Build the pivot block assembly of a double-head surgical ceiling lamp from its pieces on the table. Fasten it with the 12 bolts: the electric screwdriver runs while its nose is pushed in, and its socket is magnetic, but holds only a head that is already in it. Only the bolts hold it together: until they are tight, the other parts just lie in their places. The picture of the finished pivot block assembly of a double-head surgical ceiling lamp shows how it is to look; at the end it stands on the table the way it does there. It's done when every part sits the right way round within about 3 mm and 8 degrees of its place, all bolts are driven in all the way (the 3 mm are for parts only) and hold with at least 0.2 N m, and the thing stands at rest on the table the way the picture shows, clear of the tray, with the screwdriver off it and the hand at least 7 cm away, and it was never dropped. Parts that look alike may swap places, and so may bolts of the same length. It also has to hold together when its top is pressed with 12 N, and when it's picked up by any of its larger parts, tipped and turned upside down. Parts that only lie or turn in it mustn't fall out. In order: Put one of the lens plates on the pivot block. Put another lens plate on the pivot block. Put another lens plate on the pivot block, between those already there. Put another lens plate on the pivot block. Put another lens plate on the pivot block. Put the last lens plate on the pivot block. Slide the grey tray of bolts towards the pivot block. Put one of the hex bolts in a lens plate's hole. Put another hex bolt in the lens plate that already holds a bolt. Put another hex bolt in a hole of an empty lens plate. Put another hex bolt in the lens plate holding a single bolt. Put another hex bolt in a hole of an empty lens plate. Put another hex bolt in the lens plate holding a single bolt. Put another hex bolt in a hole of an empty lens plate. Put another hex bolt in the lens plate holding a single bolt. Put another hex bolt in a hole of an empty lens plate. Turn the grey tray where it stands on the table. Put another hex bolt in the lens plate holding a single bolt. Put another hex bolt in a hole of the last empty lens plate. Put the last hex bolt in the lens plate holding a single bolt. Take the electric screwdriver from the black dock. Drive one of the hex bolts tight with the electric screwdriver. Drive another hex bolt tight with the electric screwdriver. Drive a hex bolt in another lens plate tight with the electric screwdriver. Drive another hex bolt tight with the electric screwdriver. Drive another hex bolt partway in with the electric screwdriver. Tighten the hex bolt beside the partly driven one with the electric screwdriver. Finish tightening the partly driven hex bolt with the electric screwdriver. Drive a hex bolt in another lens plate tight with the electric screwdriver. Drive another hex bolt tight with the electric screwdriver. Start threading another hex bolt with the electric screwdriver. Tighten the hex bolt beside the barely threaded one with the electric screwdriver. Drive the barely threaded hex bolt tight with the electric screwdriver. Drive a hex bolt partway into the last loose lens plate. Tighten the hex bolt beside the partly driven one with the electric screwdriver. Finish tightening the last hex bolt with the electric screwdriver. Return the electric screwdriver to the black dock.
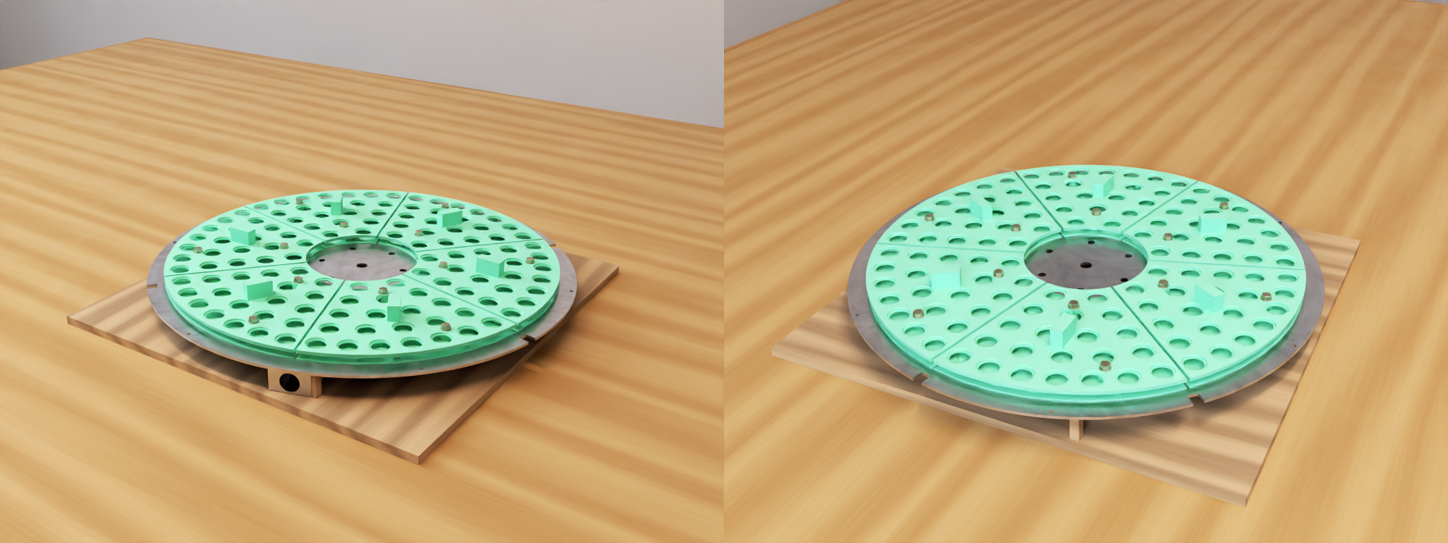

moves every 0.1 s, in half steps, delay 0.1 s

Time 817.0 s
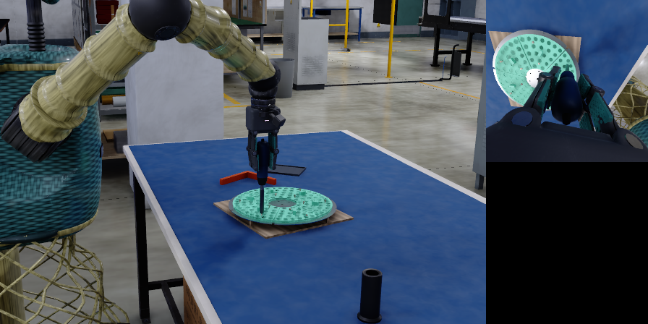C516 R512616656500600502404500472034e460513556

R500500500
R500502500
R500504500
hold
R501504498
Re502508497
hold
R501504498
hold
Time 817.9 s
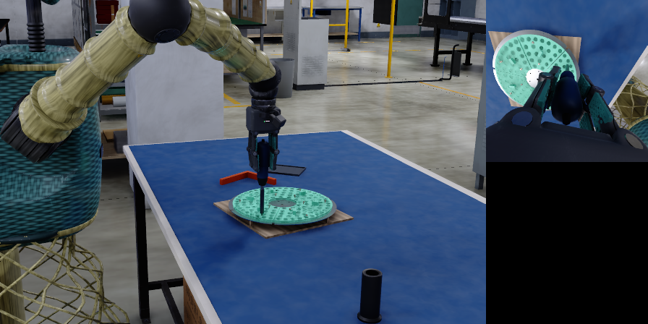C516 R513616656500600503404500472034e460514555

R500508500
R499508502
hold
hold
hold
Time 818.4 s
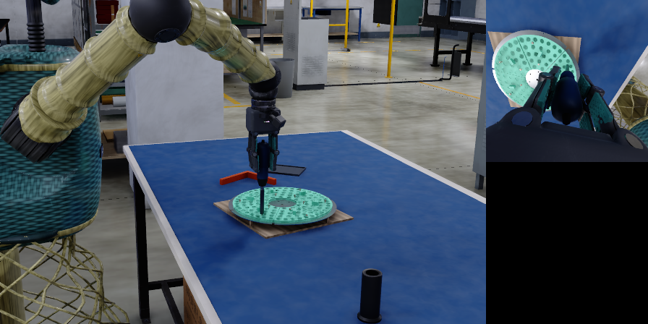C516 R512616656500600502404500472034e461514556

R500506500
hold
hold
R499506502
hold
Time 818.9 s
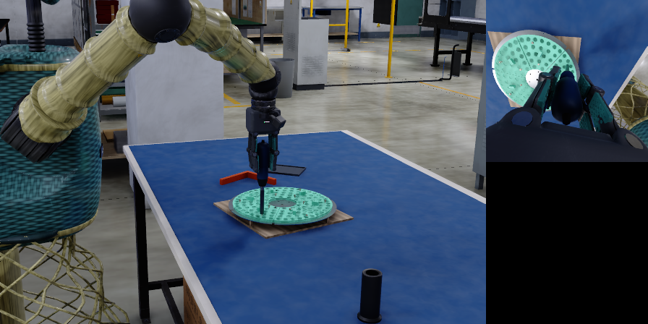C516 R512616656500600502404500472034e461514556

hold
R500506500
hold
hold
hold
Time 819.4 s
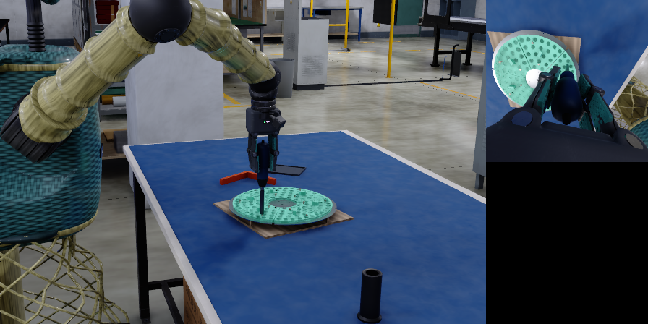C516 R512617656500600502404500472034e461514556

R500506500
hold
hold
hold
R499506502
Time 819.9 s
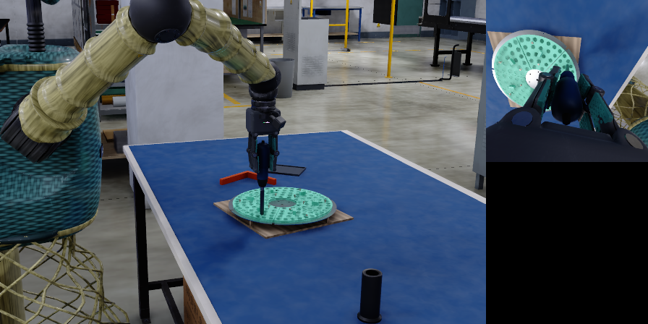C516 R513617656500600502404500472034e461514556

hold
hold
R500506500
hold
hold
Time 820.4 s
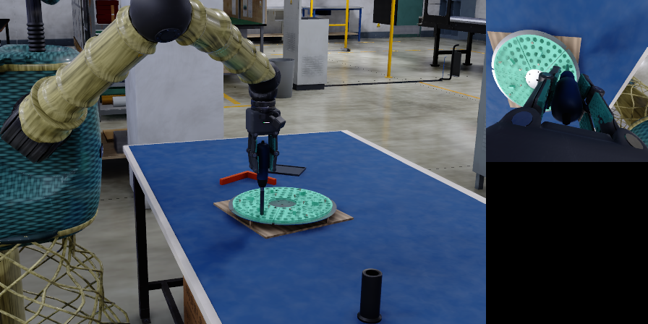C516 R512617656500600502404500472034e461514556

hold
hold
hold
hold
hold
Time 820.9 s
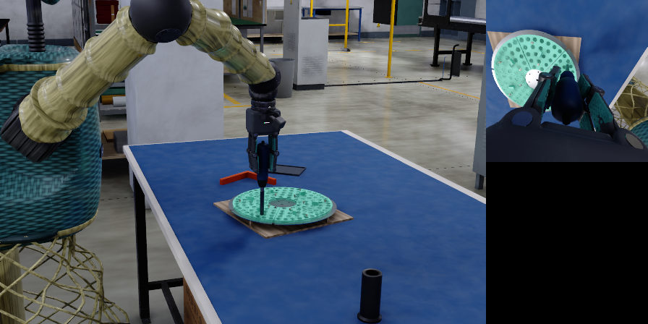C516 R512617656500600502404500472034e461514556

hold
hold
hold
hold
hold
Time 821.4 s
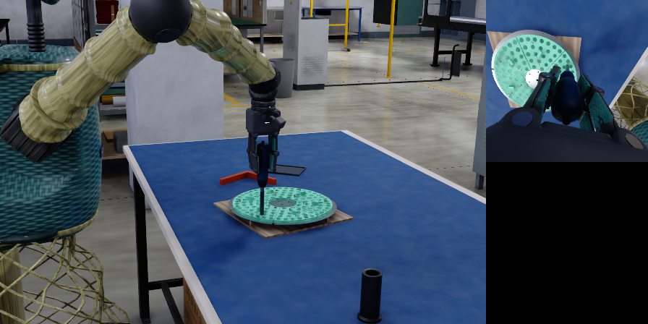C516 R512617656500600502404500472034e461514556

hold
hold
R500506500
R500508500
hold
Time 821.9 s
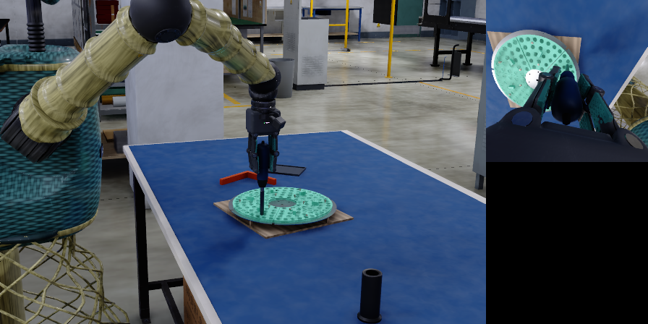C516 R513617656500600502404500472034e461514556

R499508502
hold
hold
R500508500
R500508500500500500500
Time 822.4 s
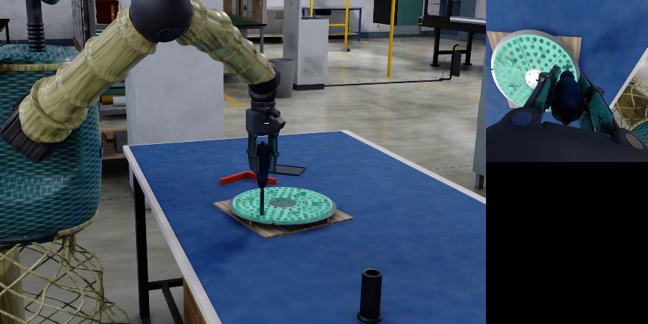C516 R512617656500600502404500472034e461514556

hold
hold
hold
hold
hold
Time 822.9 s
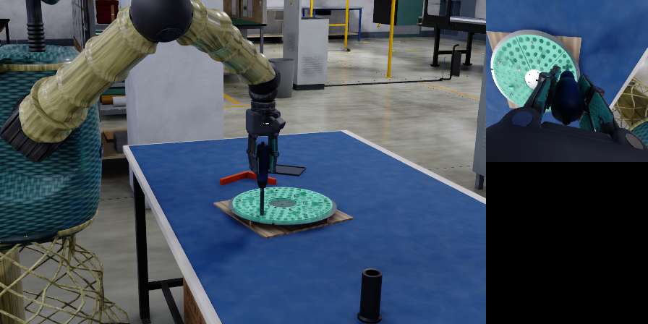C516 R512618656500600502404500472034e461514557

hold
hold
R500508500
hold
hold
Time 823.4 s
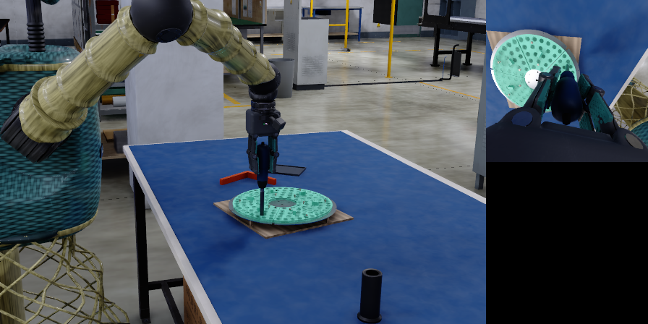C516 R512618656500600502404500471034e461514557

hold
hold
hold
hold
R498508499
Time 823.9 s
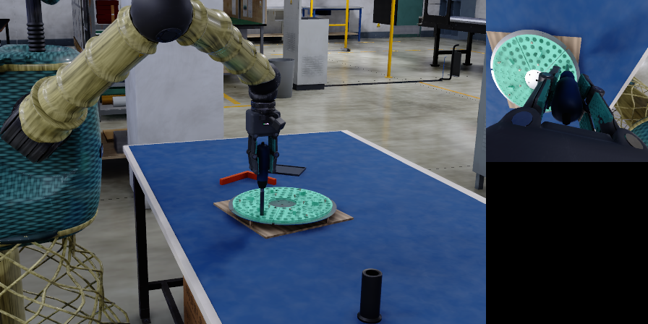C516 R512618656500600502404500472034e461514557

hold
R500508500
hold
R500510500
hold
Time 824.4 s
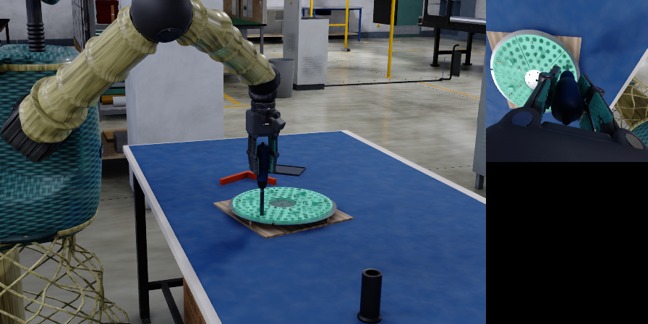C516 R512618656500600502404501472034e461514557

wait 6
R500506500
R500502500
R500498500
R500494500
R500494500
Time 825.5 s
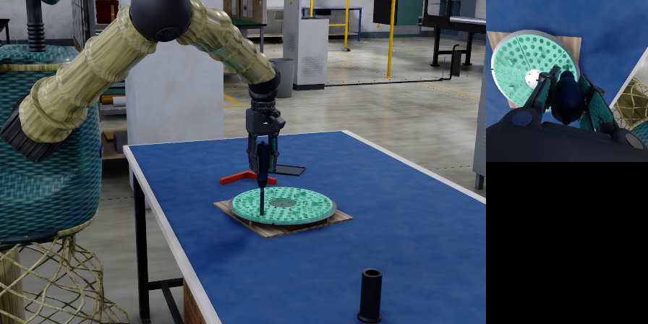C516 R512617656500600502404500472034e461514557

R499494502
R497494501
R498492499
hold
R500494500
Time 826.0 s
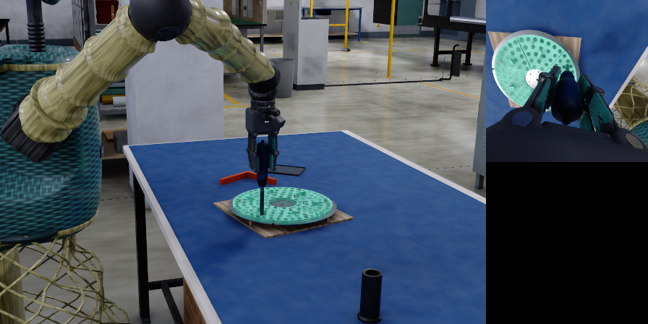C516 R512616656500600502404501472034e460513556

R501496503
R501494503
R499494502
hold
hold
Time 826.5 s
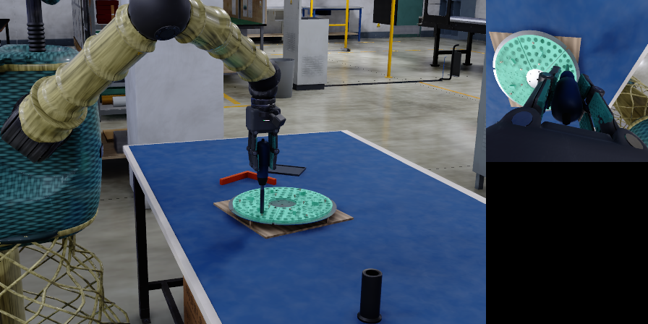C516 R512615656500600502404500472034e460513556

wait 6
R497496501
R497492501
R500488500
R501488503
R502486508
R504482516e506498510
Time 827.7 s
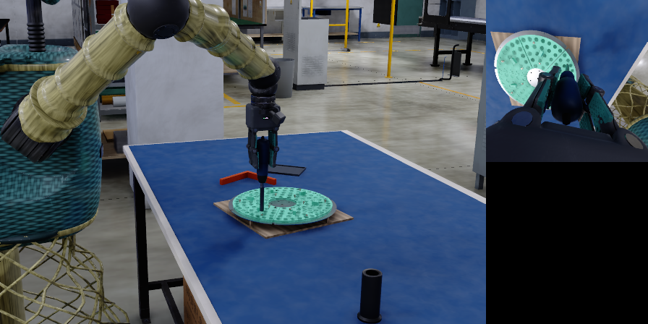C516 R513613657500600502404500472034e460512557

R507480527
R509482537
R510484543
R510488543
R510494543
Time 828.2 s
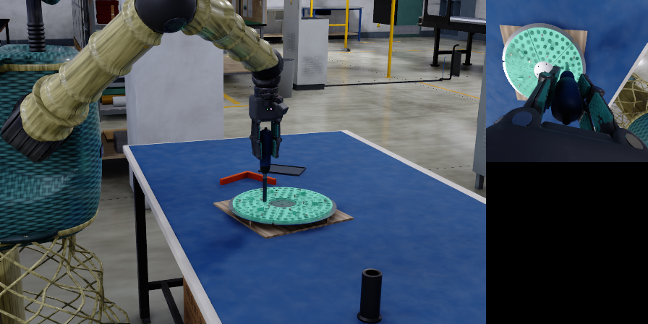C516 R515609666500600501404500472034e463509565

R509500540e522502534
R508504535
R505508524
R501510510
R501508503
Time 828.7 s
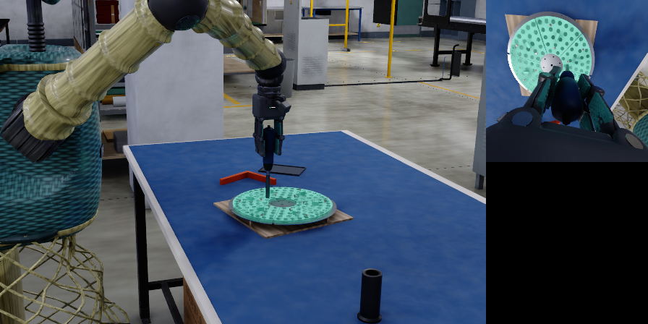C516 R517611673500600501404500472034e468510572

R500506500
R499504502
R499502502
hold
R500500500
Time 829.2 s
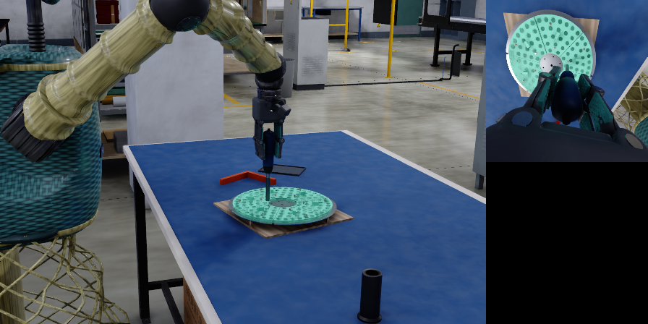C516 R517613674500600502404500472034e468510572

hold
hold
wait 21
R502498497499500502500
R504502493501500503500
R508504491502500504500
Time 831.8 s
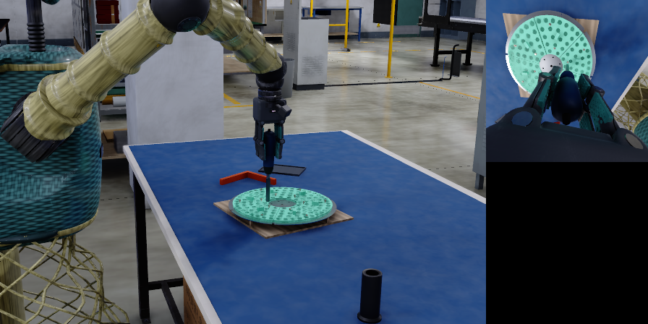C516 R517613673499600502404499472034e469511572

R509506489500500504500
R505504491
R501504498499500502500
R500502500
R500502500
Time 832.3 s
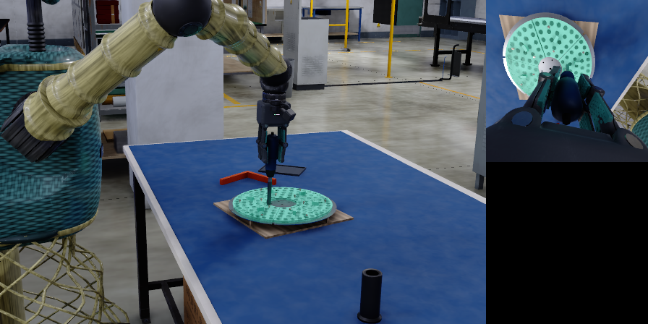C516 R519615671496600502404497472034e469513571

hold
R500498500
hold
R502500501
hold
